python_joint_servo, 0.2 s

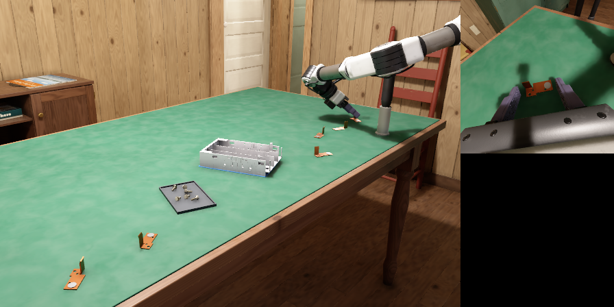R joints -59 72 103 79 58 92 111, 663 35 794, -49 -59 -64, -77 63 1, 66. Torso joints 680. Base. Camera -95 1542 1224, 64 -68 -35, -73 -68 0
arm.servo_j([-1.033, 1.263, 1.799, 1.378, 1.012, 1.598, 1.945])
arm.gripper.move(0.066)
torso.move(0.680)
base.move(0.000, 0.000, 0.000)

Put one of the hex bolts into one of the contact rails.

arm.servo_j([-1.038, 1.290, 1.776, 1.390, 0.990, 1.623, 1.927])
